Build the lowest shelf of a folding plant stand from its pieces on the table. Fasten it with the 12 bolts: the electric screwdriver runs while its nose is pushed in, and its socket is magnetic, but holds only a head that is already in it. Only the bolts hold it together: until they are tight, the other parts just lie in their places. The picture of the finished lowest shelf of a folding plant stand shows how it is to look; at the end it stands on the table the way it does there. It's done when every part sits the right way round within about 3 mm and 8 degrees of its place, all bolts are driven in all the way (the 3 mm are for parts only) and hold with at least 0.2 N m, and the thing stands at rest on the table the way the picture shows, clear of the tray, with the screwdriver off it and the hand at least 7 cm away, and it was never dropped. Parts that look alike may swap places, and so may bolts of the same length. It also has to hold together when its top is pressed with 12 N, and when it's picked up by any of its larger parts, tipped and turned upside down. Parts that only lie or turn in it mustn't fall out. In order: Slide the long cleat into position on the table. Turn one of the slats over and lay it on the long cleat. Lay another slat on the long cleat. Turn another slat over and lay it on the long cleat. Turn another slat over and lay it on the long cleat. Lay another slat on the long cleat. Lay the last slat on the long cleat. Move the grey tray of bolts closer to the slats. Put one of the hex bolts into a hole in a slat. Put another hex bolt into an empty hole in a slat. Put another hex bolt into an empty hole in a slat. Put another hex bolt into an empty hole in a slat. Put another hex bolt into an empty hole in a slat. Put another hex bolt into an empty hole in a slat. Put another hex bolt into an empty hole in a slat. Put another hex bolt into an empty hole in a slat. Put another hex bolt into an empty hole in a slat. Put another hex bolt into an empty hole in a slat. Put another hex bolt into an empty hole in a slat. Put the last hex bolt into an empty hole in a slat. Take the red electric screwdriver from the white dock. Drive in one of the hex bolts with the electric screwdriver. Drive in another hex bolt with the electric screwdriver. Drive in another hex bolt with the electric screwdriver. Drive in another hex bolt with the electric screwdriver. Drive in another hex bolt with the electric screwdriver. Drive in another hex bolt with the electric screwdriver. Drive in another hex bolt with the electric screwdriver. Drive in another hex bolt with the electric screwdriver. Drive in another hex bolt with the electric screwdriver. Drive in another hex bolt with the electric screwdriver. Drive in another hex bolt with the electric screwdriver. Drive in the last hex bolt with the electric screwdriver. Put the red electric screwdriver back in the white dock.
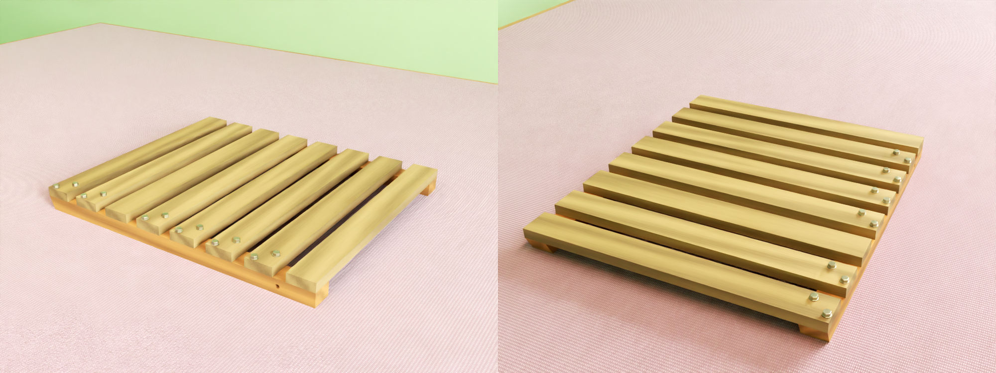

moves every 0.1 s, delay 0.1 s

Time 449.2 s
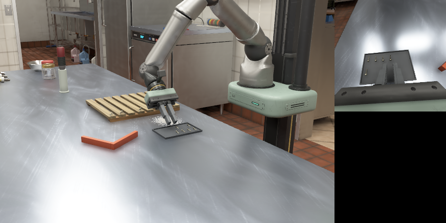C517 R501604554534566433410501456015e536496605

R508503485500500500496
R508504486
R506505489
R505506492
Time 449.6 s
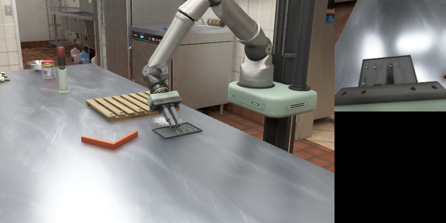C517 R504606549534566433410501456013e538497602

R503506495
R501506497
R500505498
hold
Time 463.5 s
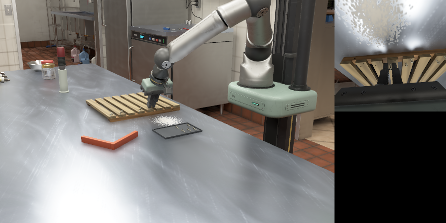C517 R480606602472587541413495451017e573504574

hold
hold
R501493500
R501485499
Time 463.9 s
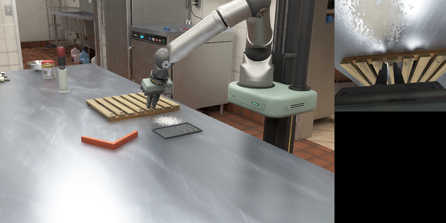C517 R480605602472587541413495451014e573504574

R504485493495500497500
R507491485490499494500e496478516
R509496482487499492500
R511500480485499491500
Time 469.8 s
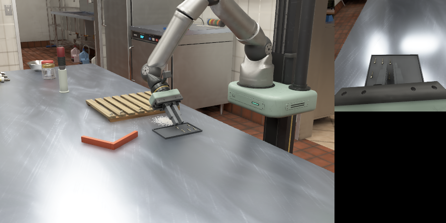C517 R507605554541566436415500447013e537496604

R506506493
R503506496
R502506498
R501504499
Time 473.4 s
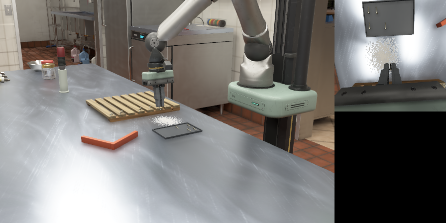C517 R489599582501600491413496451006e559484599

R483502526517501510500
R484502525516501509500
R485502523514501508500
R489505517511501506500
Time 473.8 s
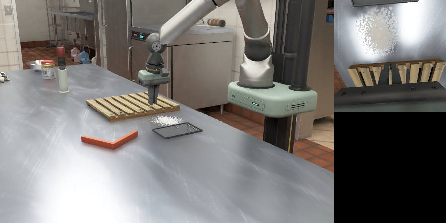C517 R481600594487598515413496451006e563489591

R494509509506501504500
R497509504
R499505502501500500500
hold
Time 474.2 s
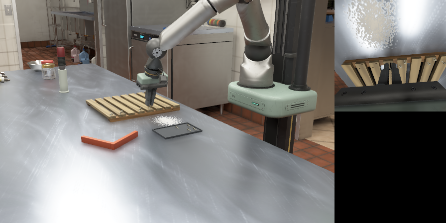C517 R479603597482596523412496452006e564494586

hold
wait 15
R500501500
R501503500
R501504500
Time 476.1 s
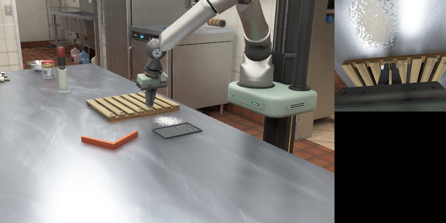C517 R479603597483596524412496452006e563494585

R500503500
R500502501
R500502501
hold
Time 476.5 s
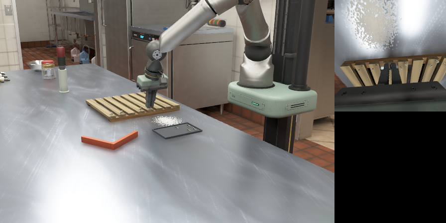C517 R479605598483596524412496452006e563495585

R499502500
R499502501
R499502501500500501500
R499502501504500503500
R500502500510500506500
R501503499513500507500e523526471
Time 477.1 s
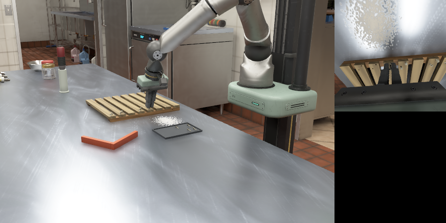C517 R479605598481595526412496452006e564496584

R501503498513500507500
R501503498508500505500
hold
R500503499
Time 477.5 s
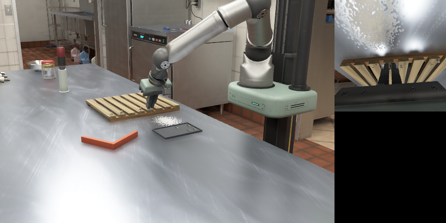C517 R479605598472586542413495451006e573506573

hold
hold
hold
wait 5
R500502499
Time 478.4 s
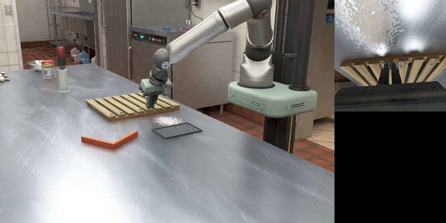C517 R479605598472586542413495451006e573506573

R500500499
R500498499497500498500
R500497499492500495500
R500496500488500493500
R500494501487500492500
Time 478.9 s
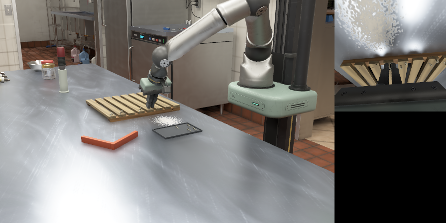C517 R479604597475589537413496451006e571502576

R500495500489500494500
hold
hold
R500500500
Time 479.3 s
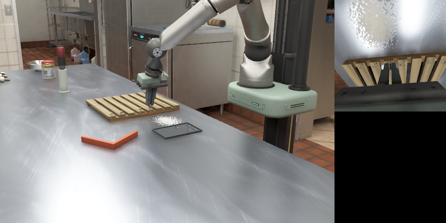C517 R479602597482596523412496452006e564494585

hold
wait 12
R500501500
R499503500
R499505500
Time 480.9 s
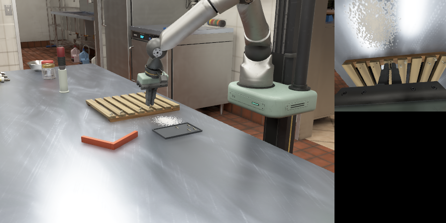C517 R479603597482596524412496452006e564494585

R500505501
R500503501
R500502500
R500502500
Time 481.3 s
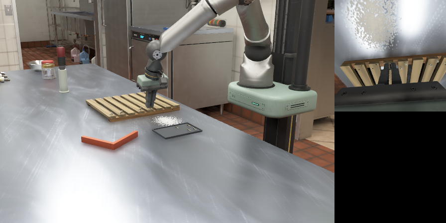C517 R479604598482596524412496452006e563495585

hold
R500501501
R499501501
R499501501503500501500
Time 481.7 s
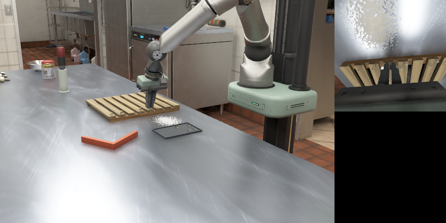C517 R479605598482596524412495452006e563495585

R500502500508500504500
R501502499512500507500
R501501499514500508500
R501500499510500506500
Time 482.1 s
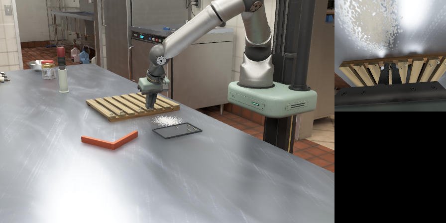C517 R479606598476590536413496452006e568500579

R500501499504500503500
hold
hold
hold
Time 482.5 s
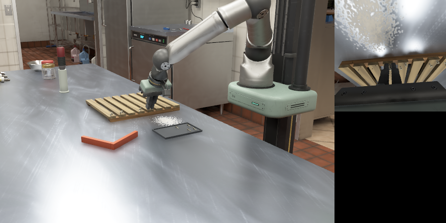C517 R479606597472587541413495451006e572506573

hold
hold
hold
hold
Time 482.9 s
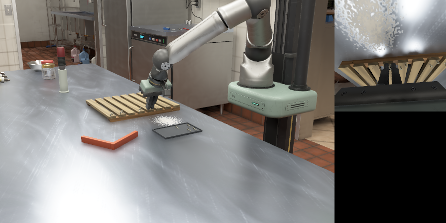C517 R479606597472587541413495451006e572506573

hold
hold
hold
hold
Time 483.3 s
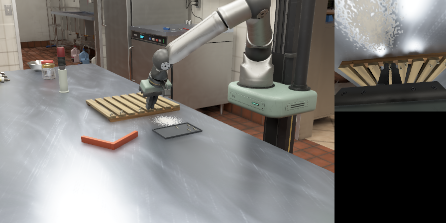C517 R479606597472587541413495451006e572506574

hold
hold
hold
hold
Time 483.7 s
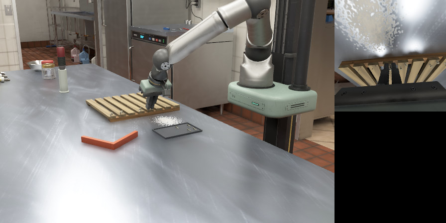C517 R479606597472587541413495451006e572506574

hold
hold
hold
hold
hold
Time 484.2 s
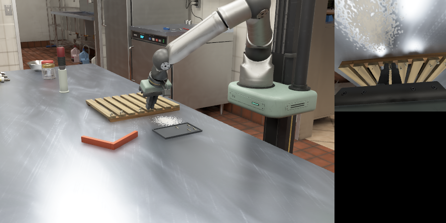C517 R479606597472587541413495451006e572506574

hold
hold
hold
hold
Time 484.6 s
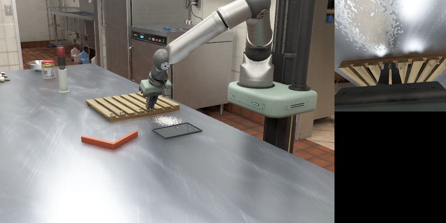C517 R479606597472587541413495451006e572506574

hold
hold
hold
hold
